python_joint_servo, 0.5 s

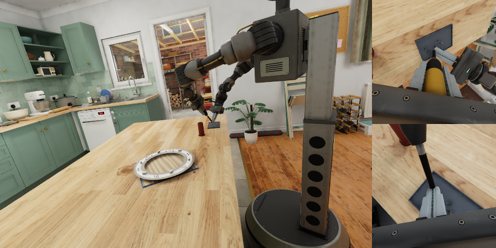R joints 76 25 -120 81 -18 7 -113, 559 -78 47, 11 60 -79, 98 -18 0, 1. L joints 75 14 -90 67 -58 15 -37, 575 3 144, -11 -57 -82, 3 -82 57, 30. Torso joints 797. Base. Camera -186 1061 440, 65 -71 -28, -76 -63 -15
right.servo_j([1.320, 0.430, -2.094, 1.422, -0.315, 0.119, -1.964])
right.gripper.move(0.001)
left.servo_j([1.311, 0.242, -1.571, 1.169, -1.009, 0.261, -0.651])
left.gripper.move(0.030)
torso.move(0.797)
base.move(0.000, 0.000, 0.000)

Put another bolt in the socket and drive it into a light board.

right.servo_j([1.318, 0.432, -2.092, 1.425, -0.307, 0.115, -1.969])
right.gripper.move(0.013)
left.servo_j([1.310, 0.249, -1.568, 1.181, -1.007, 0.256, -0.648])
left.gripper.move(0.001)
